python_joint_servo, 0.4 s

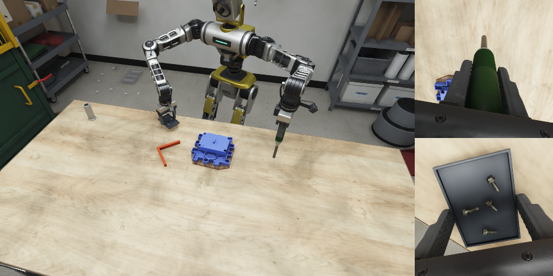R joints 79 28 -105 85 -98 70 -18, 470 -127 43, 0 -1 -100, 98 -21 0, 78. L joints 100 62 -83 56 -95 106 92, 480 525 310, 0 -1 -100, 99 14 0, 30. Torso joints 417. Base. Camera 1228 693 983, -58 -41 -71, -58 82 0
right.servo_j([1.383, 0.494, -1.829, 1.481, -1.718, 1.216, -0.318])
right.gripper.move(0.078)
left.servo_j([1.748, 1.082, -1.446, 0.976, -1.652, 1.847, 1.604])
left.gripper.move(0.030)
torso.move(0.417)
base.move(0.000, 0.000, 0.000)

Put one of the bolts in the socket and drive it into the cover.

right.servo_j([1.349, 0.450, -1.839, 1.422, -1.735, 1.181, -0.432])
right.gripper.move(0.068)
left.servo_j([1.749, 1.085, -1.445, 0.981, -1.652, 1.848, 1.606])
left.gripper.move(0.000)
